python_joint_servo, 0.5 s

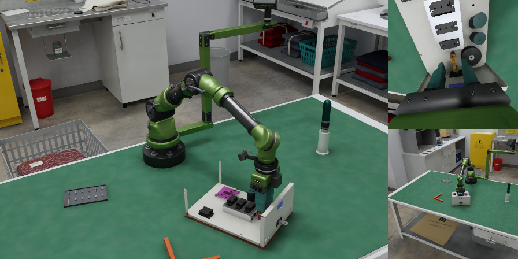R joints -9 49 2 63 -25 81 -39, 538 95 84, -1 0 -100, -45 89 0, 40. Camera 1417 -569 905, -79 40 -46, 47 88 -4
arm.servo_j([-0.154, 0.863, 0.041, 1.107, -0.435, 1.406, -0.674])
arm.gripper.move(0.040)

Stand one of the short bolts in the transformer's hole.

arm.servo_j([-0.047, 0.704, 0.048, 1.376, -0.435, 1.304, -0.811])
arm.gripper.move(0.052)
